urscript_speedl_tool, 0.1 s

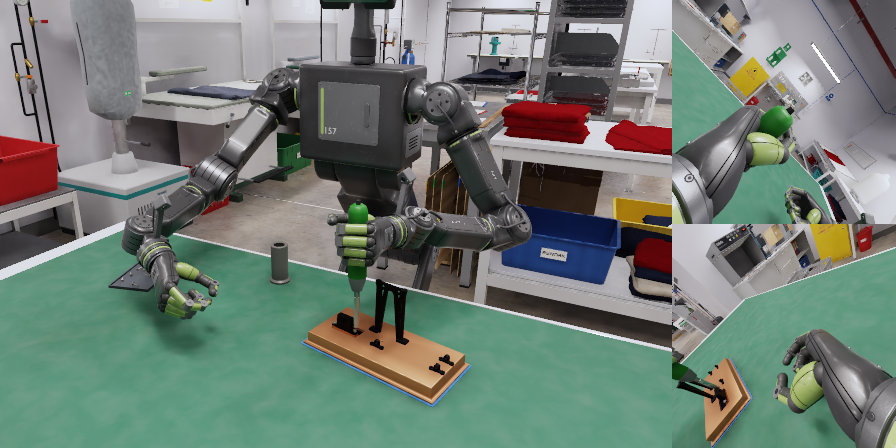R -209 468 836, 91 39 -11, -15 8 -98, 5, tips 17 33 107, 19 61 108, 7 43 74, -10 40 66, -21 39 59. L -21 328 825, -99 -7 -16, -17 14 98, 0, tips 36 -63 103, 20 -36 70, 5 -35 70, -9 -30 67, -21 -29 65. Base. Camera 562, 0 36 93, 100 -1 0

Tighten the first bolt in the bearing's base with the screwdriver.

speedl(in_tool([0.000, 0.000, 0.000, 0.00, 0.00, 0.00]), a=5) # right
rq_move(243) # right
set_thumb([0.000, 0.000, 0.000]) # right
set_index([0.000, 0.000, 0.000]) # right
set_middle([0.000, 0.000, 0.000]) # right
set_ring([0.000, 0.000, 0.000]) # right
set_little([0.000, 0.000, 0.000]) # right
speedl(in_tool([-0.008, 0.008, 0.004, 0.00, 0.00, 0.00]), a=5) # left
rq_move(255) # left
set_thumb([0.000, 0.000, 0.000]) # left
set_index([0.000, 0.000, 0.000]) # left
set_middle([0.000, 0.000, 0.000]) # left
set_ring([0.000, 0.000, 0.000]) # left
set_little([0.000, 0.000, 0.000]) # left
set_base([0.000, 0.000, 0.00])
